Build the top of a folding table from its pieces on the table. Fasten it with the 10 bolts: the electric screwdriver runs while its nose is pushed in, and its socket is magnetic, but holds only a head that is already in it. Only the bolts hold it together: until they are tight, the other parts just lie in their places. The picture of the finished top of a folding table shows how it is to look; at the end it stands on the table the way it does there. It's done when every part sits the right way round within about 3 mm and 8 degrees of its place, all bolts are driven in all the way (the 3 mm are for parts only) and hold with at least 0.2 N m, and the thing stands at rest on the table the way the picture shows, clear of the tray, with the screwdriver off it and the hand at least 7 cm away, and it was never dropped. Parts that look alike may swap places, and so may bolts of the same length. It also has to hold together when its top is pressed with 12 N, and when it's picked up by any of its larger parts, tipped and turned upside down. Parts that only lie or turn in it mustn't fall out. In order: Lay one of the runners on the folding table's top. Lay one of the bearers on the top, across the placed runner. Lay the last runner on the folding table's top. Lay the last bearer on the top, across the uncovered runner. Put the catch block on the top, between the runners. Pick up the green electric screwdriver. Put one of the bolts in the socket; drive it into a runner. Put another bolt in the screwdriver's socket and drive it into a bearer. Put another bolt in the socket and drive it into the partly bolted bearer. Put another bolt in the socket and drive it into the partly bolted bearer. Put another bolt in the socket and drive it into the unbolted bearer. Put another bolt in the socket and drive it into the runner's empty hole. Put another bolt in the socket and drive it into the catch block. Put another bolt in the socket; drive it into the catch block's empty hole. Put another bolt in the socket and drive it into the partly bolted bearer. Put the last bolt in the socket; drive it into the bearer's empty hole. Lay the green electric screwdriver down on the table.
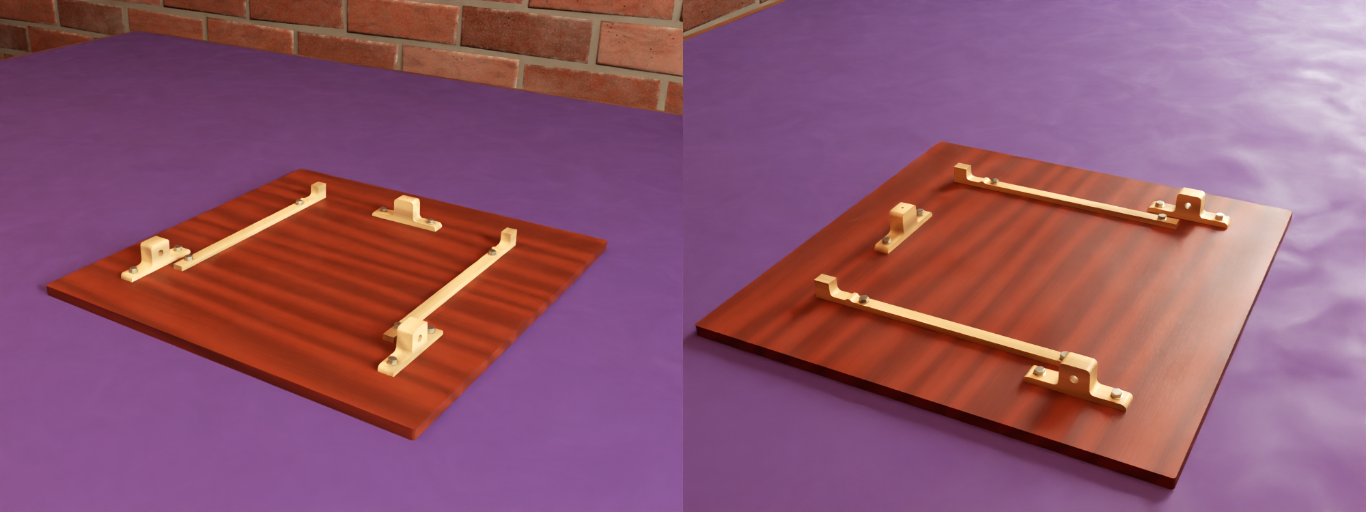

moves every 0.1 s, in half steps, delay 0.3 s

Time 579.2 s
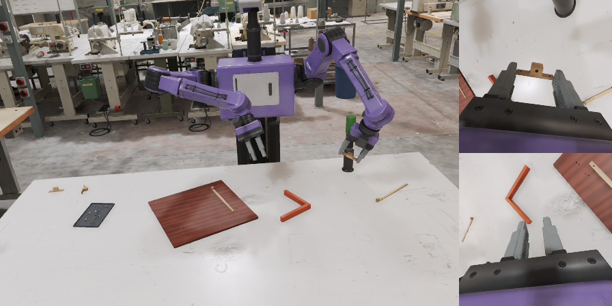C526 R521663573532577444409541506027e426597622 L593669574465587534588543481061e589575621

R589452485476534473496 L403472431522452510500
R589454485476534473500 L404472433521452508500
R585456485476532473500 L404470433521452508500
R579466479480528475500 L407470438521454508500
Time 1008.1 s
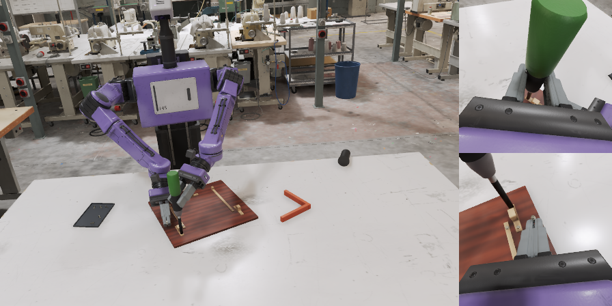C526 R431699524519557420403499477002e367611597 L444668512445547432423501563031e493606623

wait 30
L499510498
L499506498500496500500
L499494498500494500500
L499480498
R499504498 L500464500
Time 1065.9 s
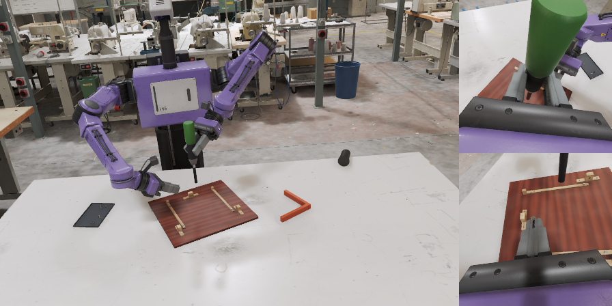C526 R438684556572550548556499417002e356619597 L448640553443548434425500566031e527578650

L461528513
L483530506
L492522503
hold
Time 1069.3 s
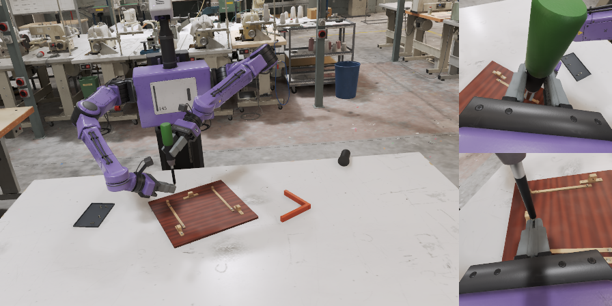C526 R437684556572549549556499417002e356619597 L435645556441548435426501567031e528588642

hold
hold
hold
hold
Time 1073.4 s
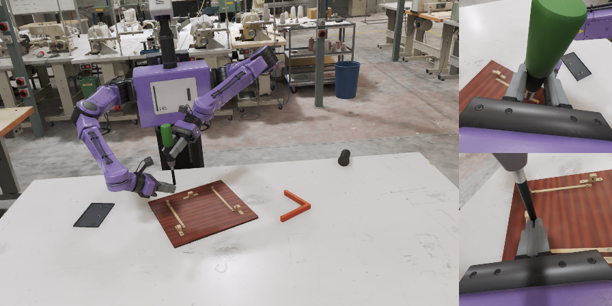C526 R437684556572549549556499417015e356619597 L435646556441548435426500567031e528589642

R498500501
R490504495 L501494502
R475510487497498499500 L501490502
R460516485490492499500 L503476501
R450518488483484499500 L507460503
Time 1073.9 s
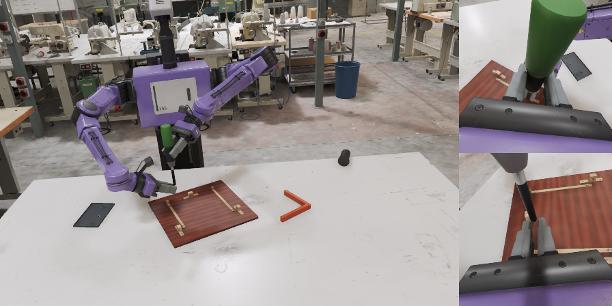C526 R437684556572549549556499417013e356619597 L435646556441548435426500567031e528589642

R447514495474478500500 L529466517500498500500
R448510504467472499500 L562486535
R450506507462470500500 L594514550500496500500
R452506511461468501503 L614532559499496503500
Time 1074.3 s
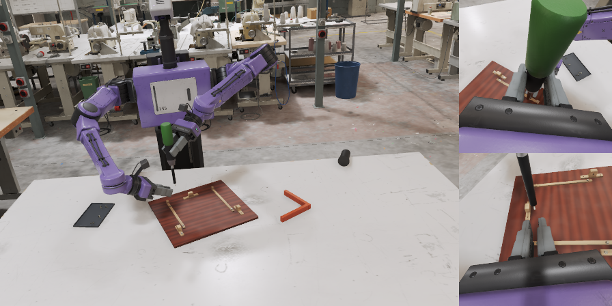C526 R430686554569552550562493422013e355621597 L436642556441548435426501567031e527585644

R454508510461466501500e466478509 L622542563499496503500
R451506509461466501496 L622548563501494502500
R451506509462466500500 L608550560
R451506509462466500500 L591556552500496500500
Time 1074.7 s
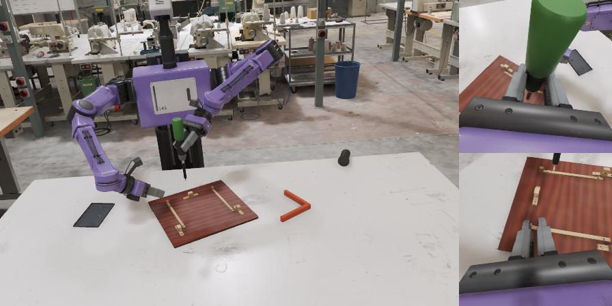C526 R423687555562561549572480433016e350617598 L449644563442548434425500566031e540588655

R451508509462466500500 L566562539
R452506506462466500500 L544568525
R454504505460466499500 L524564511
R454504505460466499500 L509554506
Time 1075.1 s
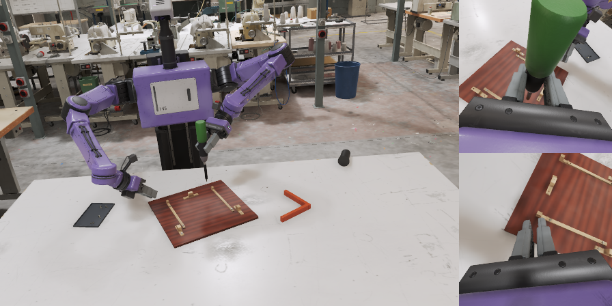C526 R416688556554571545582468453012e345613600 L466652572444547432423500564031e550595668

R455504507461468498503 L502536503
R455504507462468500500
R455504507462468500496 L501506502
R454504505461466501500
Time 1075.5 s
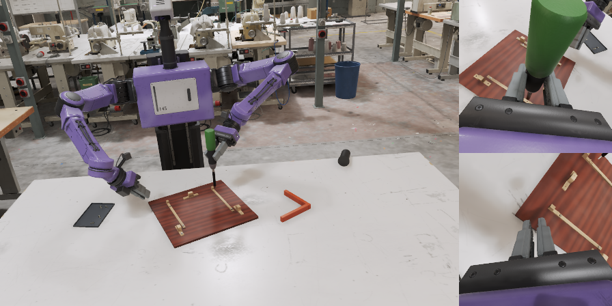C526 R409689557546580538588460477012e338609603 L470662574444547432423500564031e553604669

R454504505461466501500
R454504505461466501500e447496533
R454504505462466500500
R454504505462468500500
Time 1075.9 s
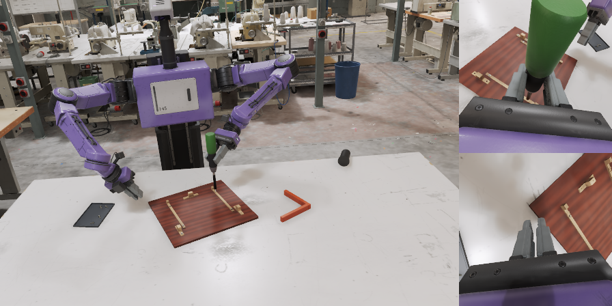C526 R403689558541587528590457502011e331607607 L470664574444547432423500564031e554605668

R455502507462468500503
R455502507461468498500
R455502507460466499496
R454502505461466501500
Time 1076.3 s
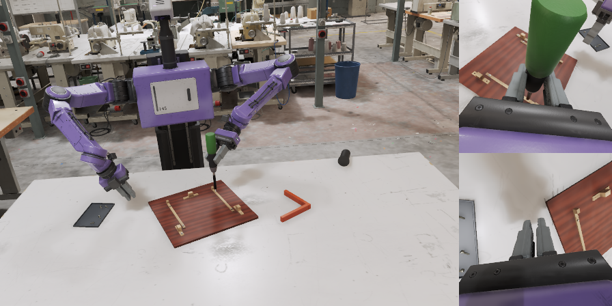C526 R395689559536592515587461529014e323607612 L470664574444547432423500564031e554605668

R455502504461466501500
R457500503462468500500
R459500502462468500500
R457500503462468500500
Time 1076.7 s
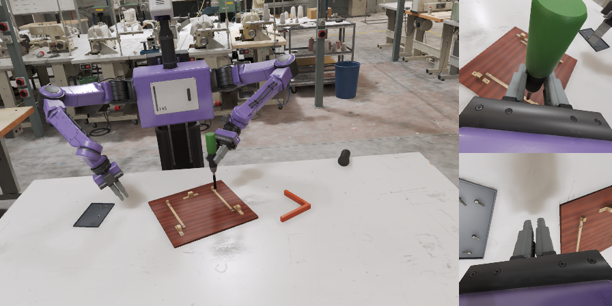C526 R388690560535594502580469552009e315608619 L470664574444547432423500564031e554605668

R458500505462466500500
R458500505461466498500
R460500504462468500500
R463502504464470499500
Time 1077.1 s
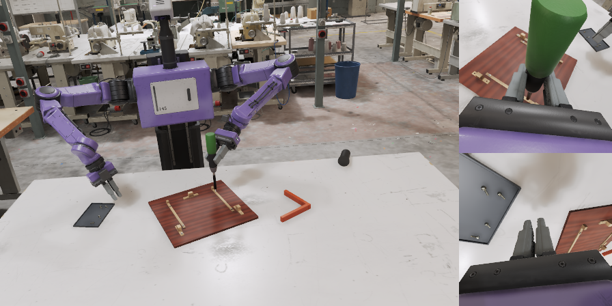C526 R382689560536593490570480568009e307611628 L470664574444547432423500564031e554605668

R467516504469474500500
R474532504477480500500
R483542503484488501500
R491544501
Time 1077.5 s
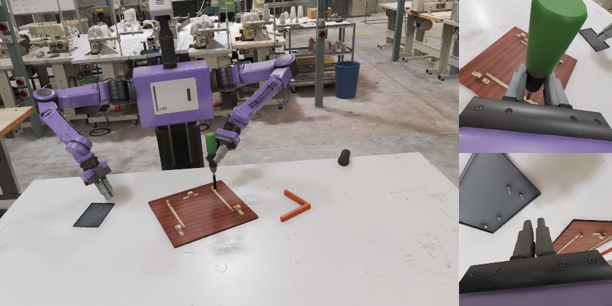C526 R376690561540589477556497583009e301616637 L470664574444547432423500564031e554605668

R497532502
R498518501
hold
hold
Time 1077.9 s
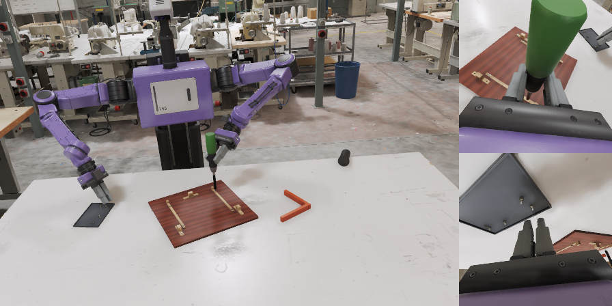C526 R374696562541587474551502586009e301618638 L470664574444547432423500564031e554605668

hold
hold
hold
hold
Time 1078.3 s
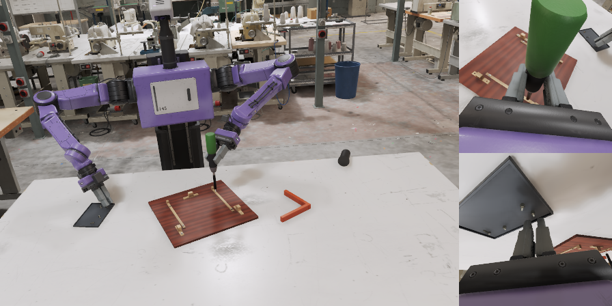C526 R373697562541587473551503586009e301618638 L470664574444547432423500564031e554605668

hold
hold
hold
hold
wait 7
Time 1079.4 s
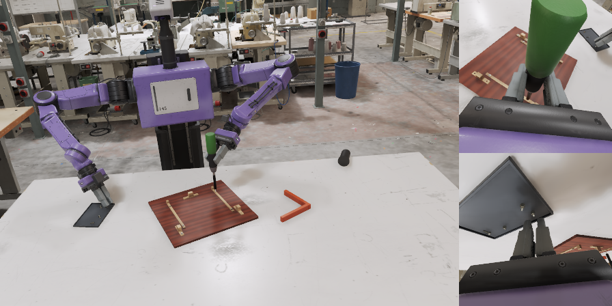C526 R374697562541587473551503586009e301618638 L470664574444547432423500564031e554605668

hold
hold
hold
hold
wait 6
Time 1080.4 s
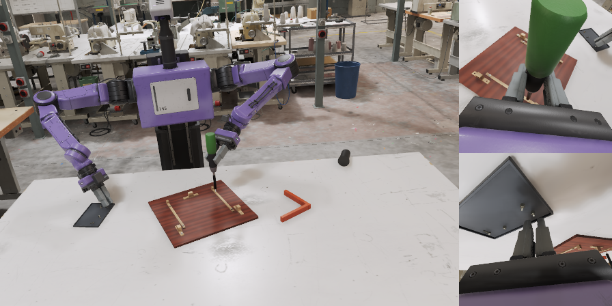C526 R374697562541587473551503586009e301618638 L470664574444547432423500564031e554605668

hold
hold
hold
hold
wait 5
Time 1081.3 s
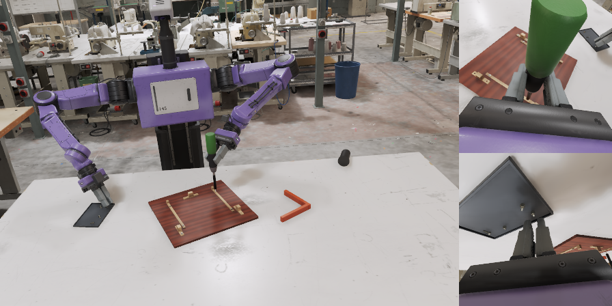C526 R374697562541587473551503586009e301618638 L470664574444547432423500564031e554605668

hold
hold
hold
hold
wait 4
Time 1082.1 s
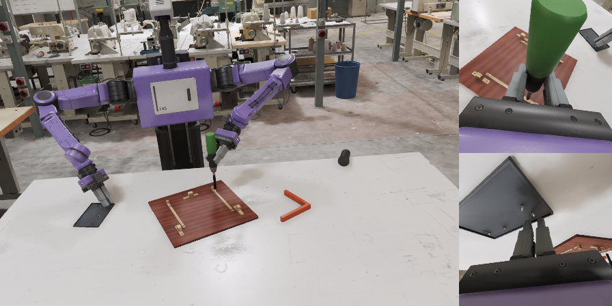C526 R374697562541587473551503586009e301618638 L470664574444547432423500564031e554605668

hold
hold
hold
hold
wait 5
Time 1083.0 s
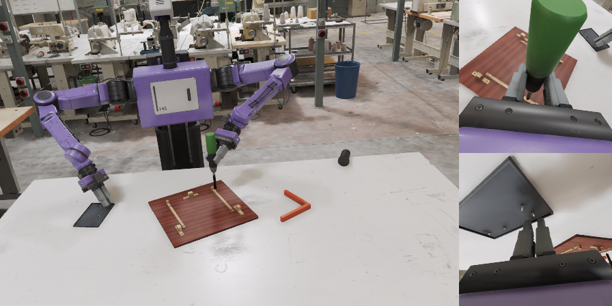C526 R374697562541587473551503586009e301618638 L470664574444547432423500564031e554605668

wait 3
R500502500 L501500502
R500506500 L501502502
R500512500 L501504502
R500514500 L501506502
R500512500 L499506503
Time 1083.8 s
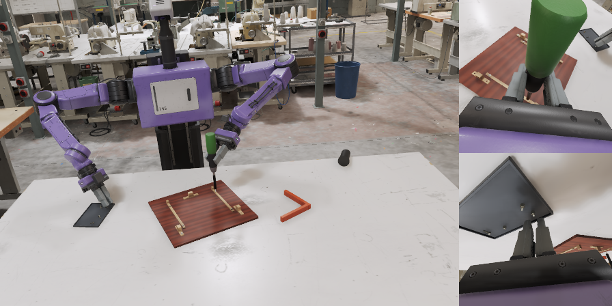C526 R374697562541587473551503586009e301618638 L470664574444547432423500564031e554605668

R500510500 L500506500
hold
L500506500
hold
